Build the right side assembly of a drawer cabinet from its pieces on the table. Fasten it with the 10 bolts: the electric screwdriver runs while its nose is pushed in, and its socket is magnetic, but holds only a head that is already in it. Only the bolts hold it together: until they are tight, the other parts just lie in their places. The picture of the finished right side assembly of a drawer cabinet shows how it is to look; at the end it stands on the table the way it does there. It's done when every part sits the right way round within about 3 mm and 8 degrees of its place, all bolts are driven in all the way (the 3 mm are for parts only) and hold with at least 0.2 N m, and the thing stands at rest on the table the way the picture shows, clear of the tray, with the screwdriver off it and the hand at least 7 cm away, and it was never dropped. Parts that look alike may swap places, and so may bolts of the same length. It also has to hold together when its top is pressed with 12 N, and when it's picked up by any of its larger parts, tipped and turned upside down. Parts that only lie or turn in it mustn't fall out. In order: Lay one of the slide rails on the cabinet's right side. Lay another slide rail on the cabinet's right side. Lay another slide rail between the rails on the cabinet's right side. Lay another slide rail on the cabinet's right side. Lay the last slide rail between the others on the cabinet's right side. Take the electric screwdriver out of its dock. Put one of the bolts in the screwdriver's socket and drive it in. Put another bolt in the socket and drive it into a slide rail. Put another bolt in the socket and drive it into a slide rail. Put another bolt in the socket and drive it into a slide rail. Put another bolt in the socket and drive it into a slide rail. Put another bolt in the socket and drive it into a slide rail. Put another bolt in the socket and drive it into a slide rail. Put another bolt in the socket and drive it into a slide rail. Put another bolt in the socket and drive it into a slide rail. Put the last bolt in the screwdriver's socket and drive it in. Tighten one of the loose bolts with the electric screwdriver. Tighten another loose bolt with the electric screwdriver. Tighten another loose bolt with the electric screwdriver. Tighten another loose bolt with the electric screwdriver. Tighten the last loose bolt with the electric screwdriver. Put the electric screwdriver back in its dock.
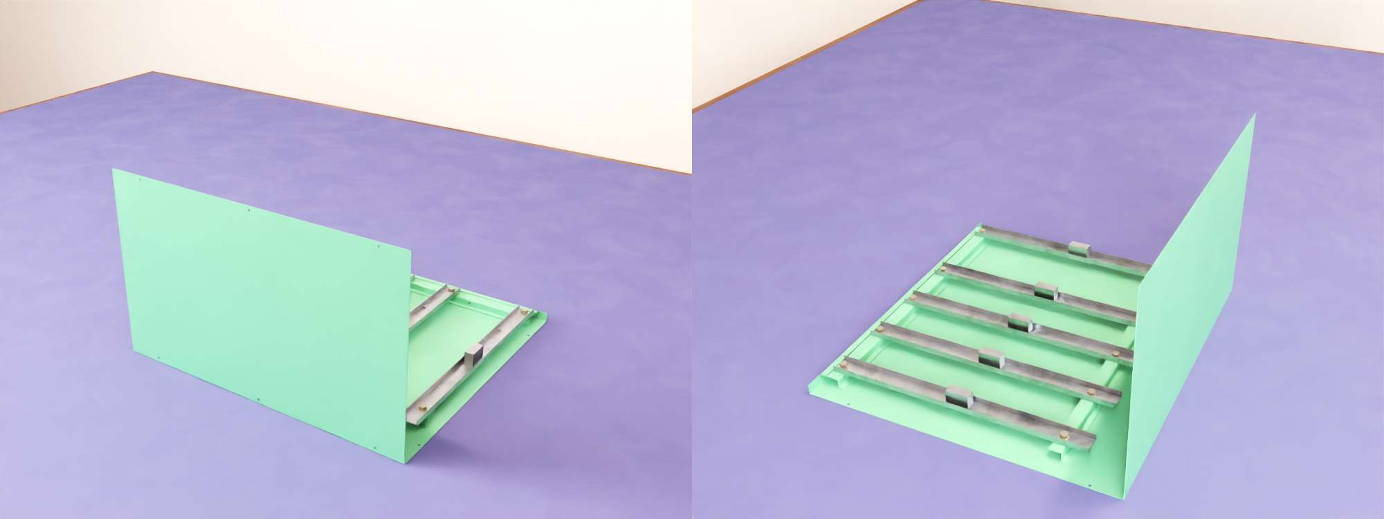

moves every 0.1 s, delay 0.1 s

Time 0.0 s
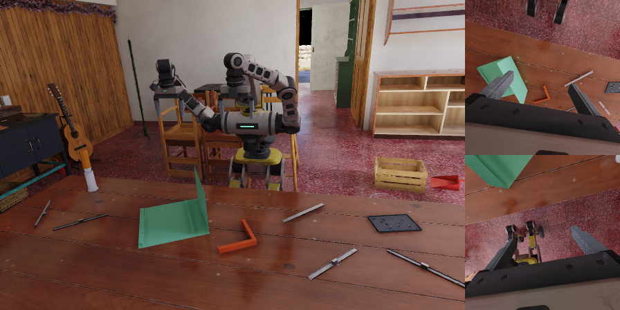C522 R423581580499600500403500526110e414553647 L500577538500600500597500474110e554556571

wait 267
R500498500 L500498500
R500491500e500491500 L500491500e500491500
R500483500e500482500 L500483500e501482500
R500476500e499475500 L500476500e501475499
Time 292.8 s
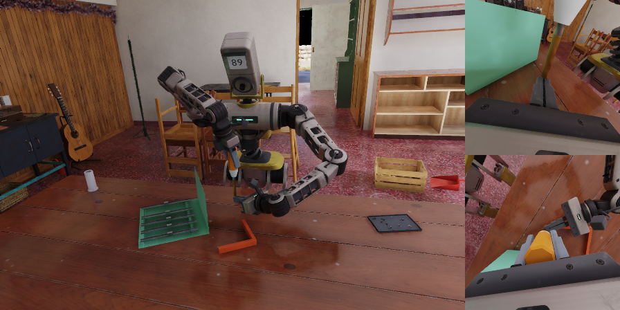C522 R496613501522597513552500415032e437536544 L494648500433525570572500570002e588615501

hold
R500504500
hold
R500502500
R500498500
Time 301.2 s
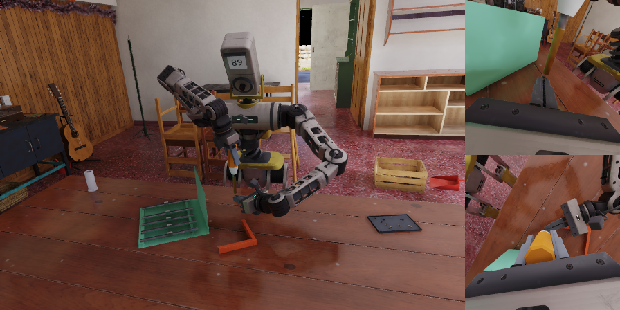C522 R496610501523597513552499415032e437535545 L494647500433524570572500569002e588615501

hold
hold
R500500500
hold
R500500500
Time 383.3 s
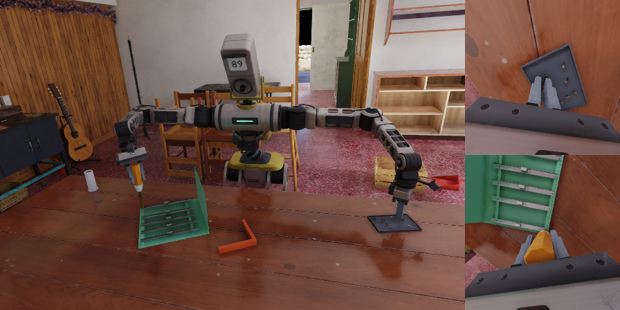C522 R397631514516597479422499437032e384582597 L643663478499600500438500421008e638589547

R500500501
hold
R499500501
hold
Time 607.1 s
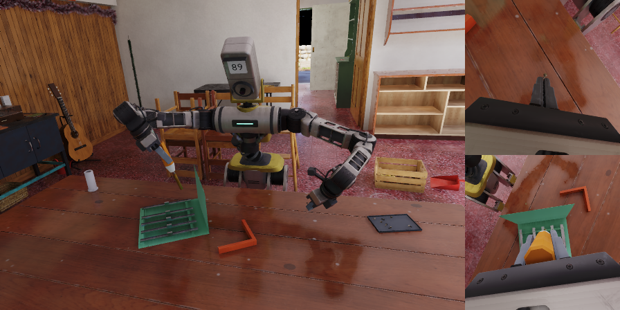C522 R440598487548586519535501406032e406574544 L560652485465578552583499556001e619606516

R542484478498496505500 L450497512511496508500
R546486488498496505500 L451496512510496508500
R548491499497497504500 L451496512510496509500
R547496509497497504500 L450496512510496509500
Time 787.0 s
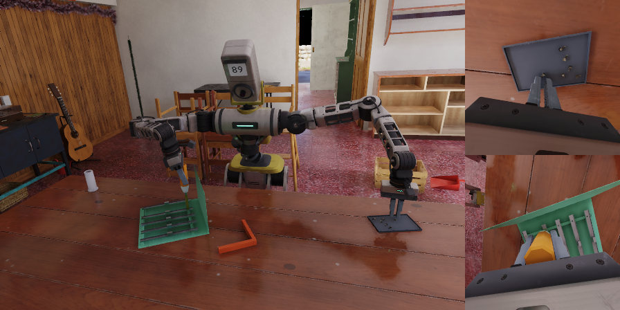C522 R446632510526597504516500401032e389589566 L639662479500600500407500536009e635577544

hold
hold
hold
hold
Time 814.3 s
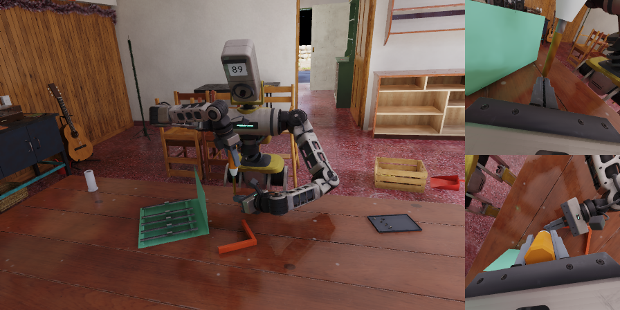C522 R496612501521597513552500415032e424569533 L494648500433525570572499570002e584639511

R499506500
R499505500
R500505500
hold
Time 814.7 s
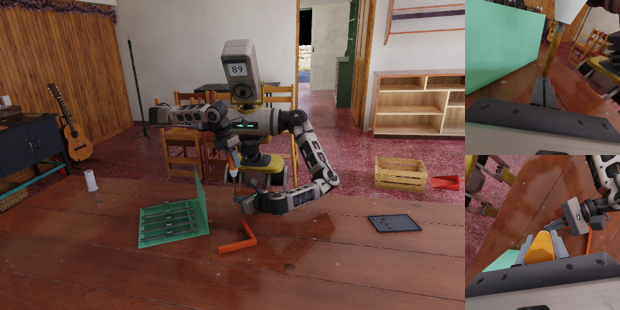C522 R496613501522597513552500415032e424570533 L494648500433525570572499570002e584639511

R501505499
R501503499
R500499500
R500497501
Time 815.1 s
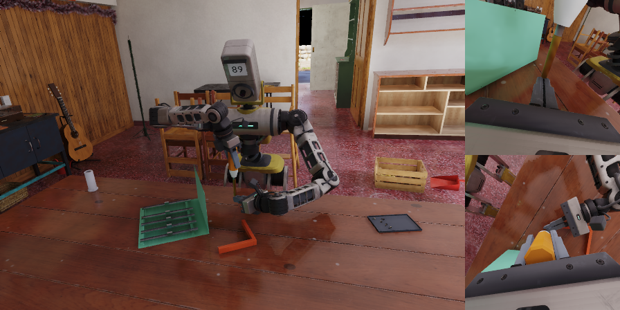C522 R496613501522597514552501415032e424570532 L494648500433525570572499570001e584639511

R500497501
hold
hold
hold
hold
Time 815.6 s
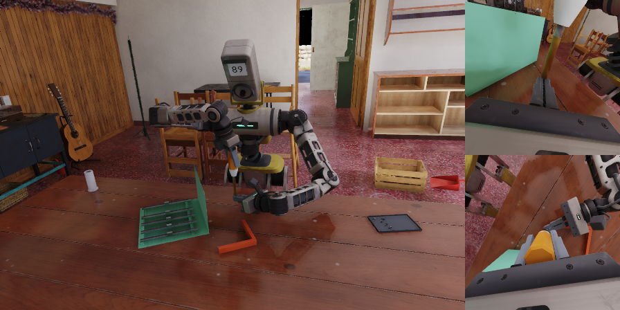C522 R496612501522597513552500415032e424570533 L494647500433524570572499570002e584639511

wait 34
R500500500
R500503500
R500506500
R500507500
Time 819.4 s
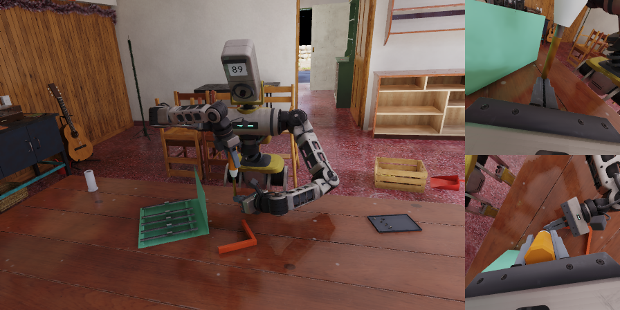C522 R496613501522597513552500415032e424570533 L494648500433525570572499570002e584639511

R500506500
hold
hold
hold
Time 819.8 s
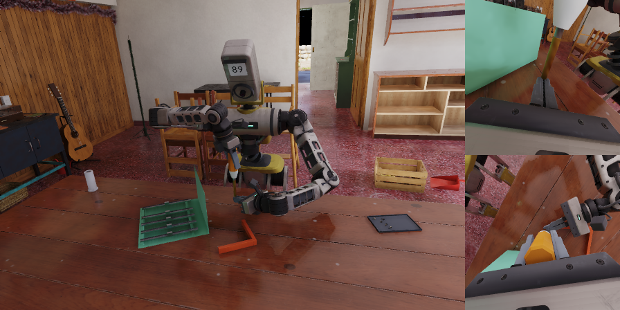C522 R496614501522597513552500415032e423571532 L494648500433525570572499570001e584639511

R500501500
R500496500
R500495500
R500497500
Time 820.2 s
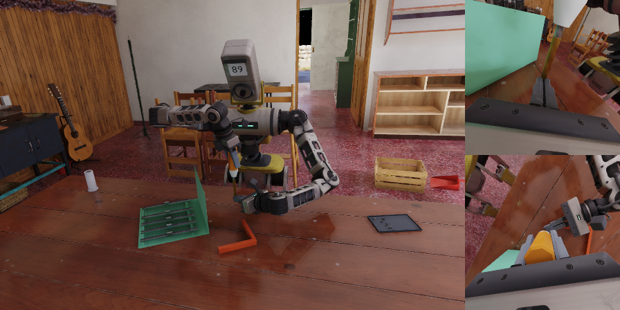C522 R496613501522597513552500415032e424570533 L494647500433525570572500570002e584639510

hold
hold
hold
hold
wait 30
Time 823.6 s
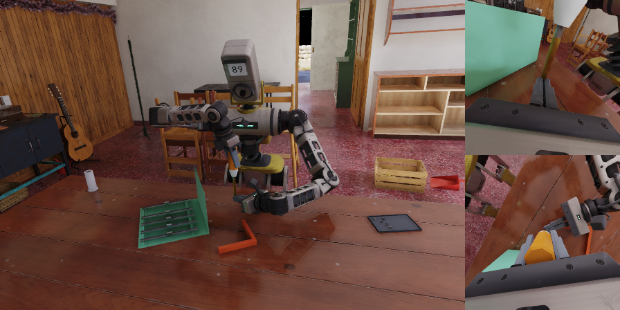C522 R496613501522597513552500415032e424570533 L494647500433524570572499570002e584639511

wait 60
L500501500500500500515
L500501500500500500512
hold
hold
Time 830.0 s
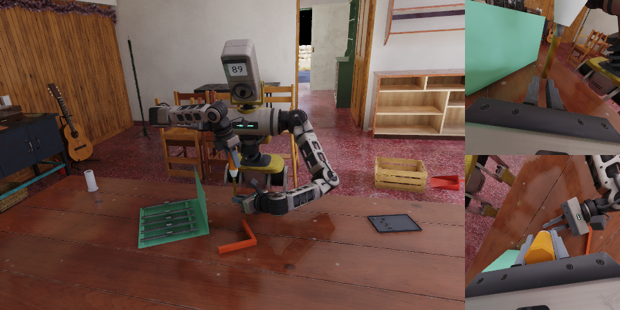C522 R496613501522597513552500415032e424570533 L494648500433524570572499570014e584639511

R500498501 L500499500
R500494500 L503498497
R499488498 L506497494499500500500
R495485487500502500500 L508499494496500497500
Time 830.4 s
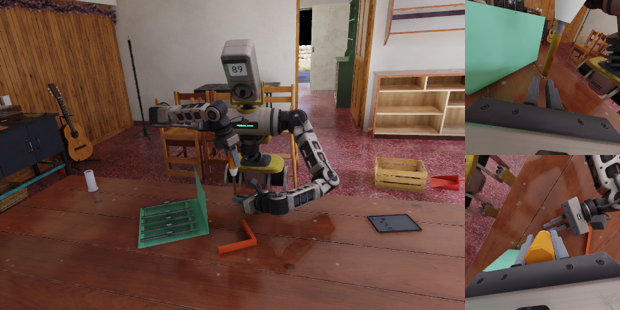C522 R496610501522597513552500414032e424569533 L495647499433525570572500570014e584639510

R490485474500504500500 L510502496492500492500
R483488462500506500500 L516505496485500485500
R479491457500508500500 L523506493479499479494
R475494456499510500500 L529506490477494475500
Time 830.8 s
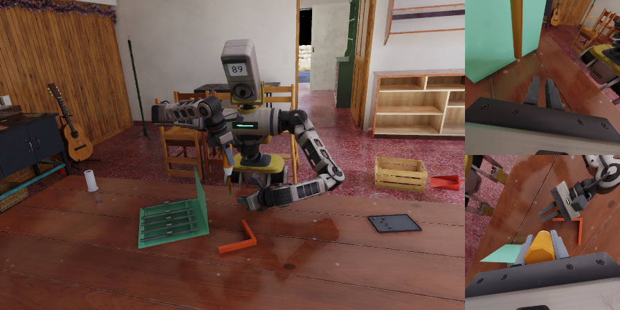C522 R490605488523597512546500411032e427568532 L500648497438546564572500570012e588635508

R472497457499511500500 L533507488476488473500
R468499459500511500500 L535506486478479470500
R464500462500511501500 L536505485480470469500
R460501466499510501500 L538504487484465467500
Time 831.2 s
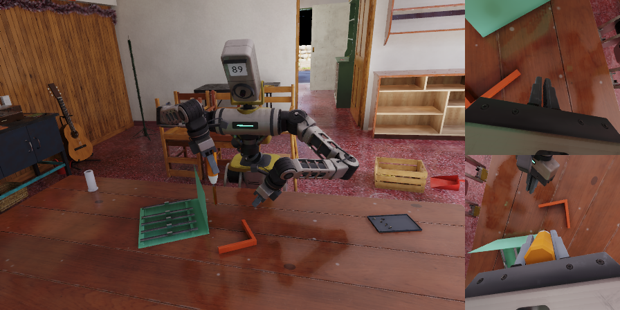C522 R478604470525596509531500405032e432569529 L515651491456585528552498585005e600623507

R457503471499510500500 L539503489489464467500
R453505477499511500500 L537502490494463471500
R451506484500511501500 L536501491498463477500e499488495
R450506493500510501500 L535501493501463487500e510486502
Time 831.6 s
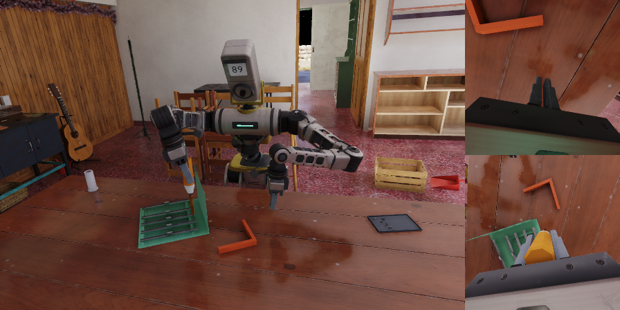C522 R456606459526597504514500401032e437572526 L533652486496600500494500600005e603613505

R450507501500510500500 L534501494501463495500
R449507509499511500500 L532500495501463499500
R452508515500511500500 L531500495501463500500
R454509521500510500500 L531501494500463500500
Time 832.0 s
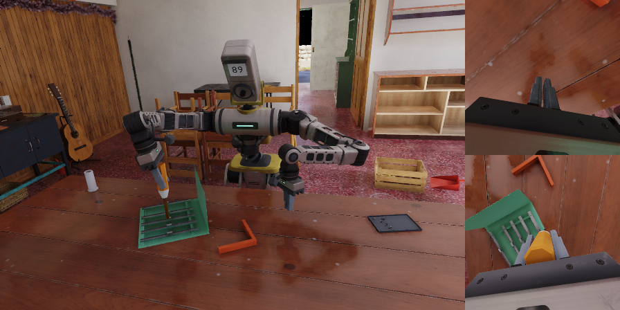C522 R437609461526597500500499400032e427573530 L545652484500600501448500585005e610610509

R457511525500510500500 L532501494500464499500
R459512528500511500500 L531501494500464500500
R462513530501510500500 L531501494500463500500
R465514532501509500500 L532501494500463500500
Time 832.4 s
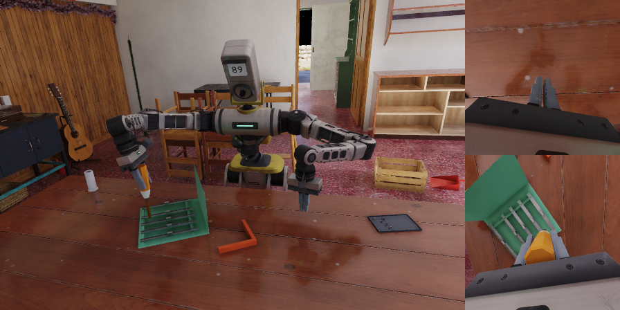C522 R417616473525597495483500401032e403577547 L561653481500600501408500539005e621607518

R469515531500509500500 L532501494500464500500
R477517526500507500500 L531502494500464500500
R486518518500504500500 L531502494500463500500
R494515509 L531502494500463499500
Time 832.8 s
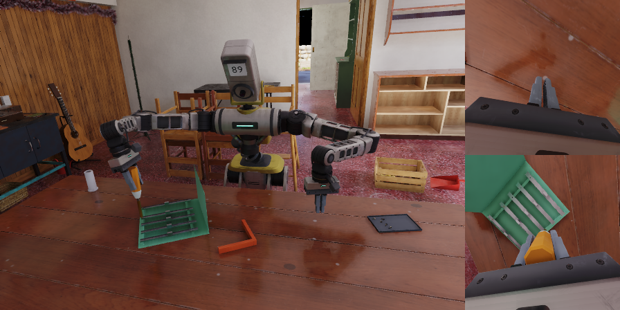C522 R407622484525597493473500404032e395580558 L572654479499600501400499492005e626605524

R498510504 L531502494500464499500
R500504500 L531502494500464500500
R500501500 L532502494500463500500
L532502494500463500500
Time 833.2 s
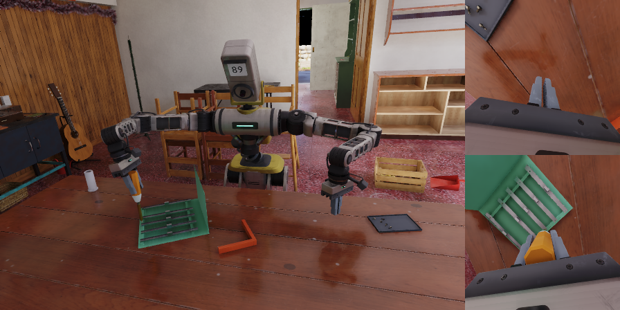C522 R406626485525597493473500404032e393583561 L586654476499600501420500441005e631602531

L532503495500464500500
L532503495500464500500
L532502494500464500500
L532502493500463500500
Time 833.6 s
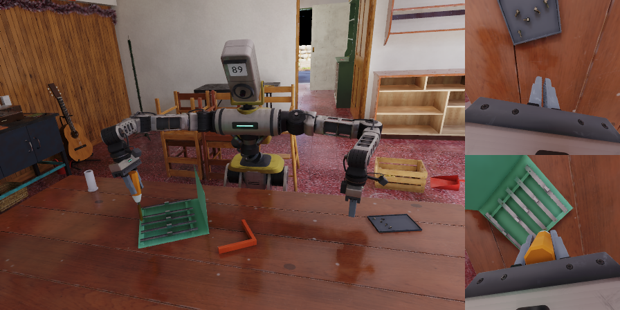C522 R406627485525597493473500404032e393583561 L601656473499600501469500405005e634598537

L532503494500463499500
R500499500 L531503494500464499500
L531503494500464500500
L531505495500466500500
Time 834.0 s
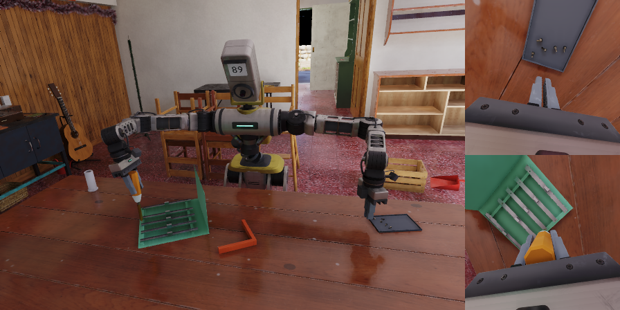C522 R406627485525597493473500404032e393583561 L615657470499600501523501403005e635597539

L529507495500469500500
L522509496499478500500
L514511497500487499500
L508509499500495499500
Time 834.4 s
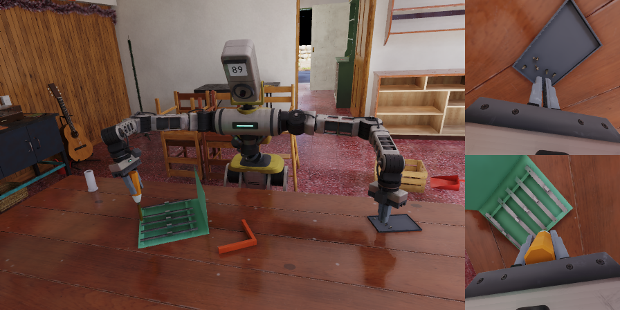C522 R406627485525597493473500404032e393583561 L625661468499600500555501417005e635597539

L502507500500499500500
hold
L499502500
hold
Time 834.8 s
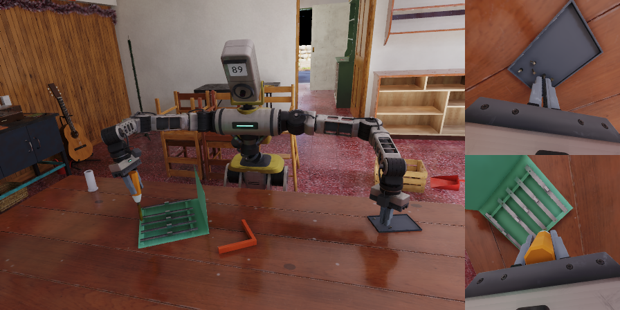C522 R406627485525597493473500404032e393583561 L625663468499600500556501417005e635597539

hold
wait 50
R500500500
R499502500
R499502500
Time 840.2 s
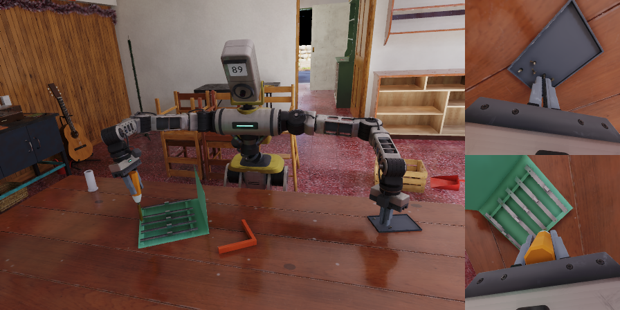C522 R406627485525597493473500404032e393583561 L625663468499600500556501417005e635598539

R499501501
R500500501
hold
hold
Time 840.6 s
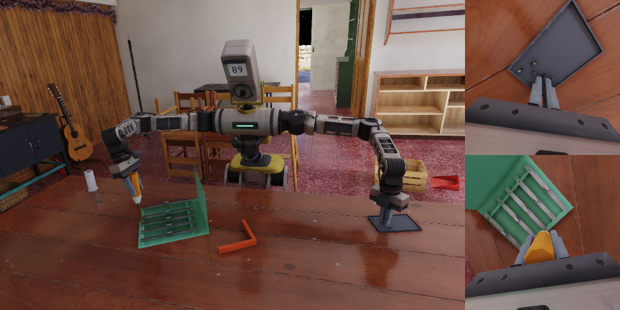C522 R406628485525597493473500404032e392583561 L625663468499600500556501417005e635598539

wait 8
R500500500
R500501500
R500502500
R500501500
R500501500
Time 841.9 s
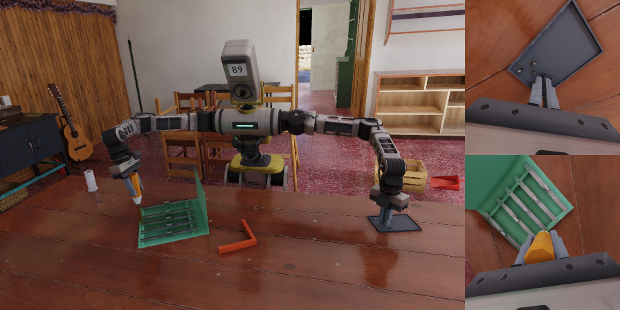C522 R406629485525597493473500404032e392584561 L625663468499600500556501417005e635598539

hold
R500501500
R500501500
R500501500
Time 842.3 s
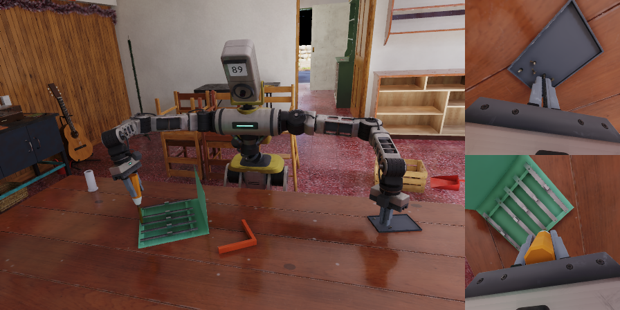C522 R406630485525597493473500404032e392584561 L625663468499600500556501417005e635598539

R500501500
hold
R500501500
hold
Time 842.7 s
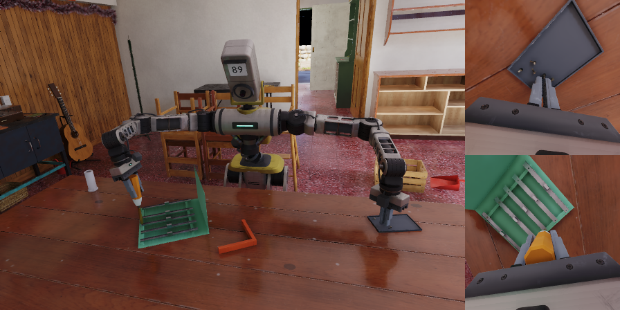C522 R406630485525597493473500404032e392584561 L625663468499600500556501417005e635598539

R500501500
R500501500
hold
R500501501
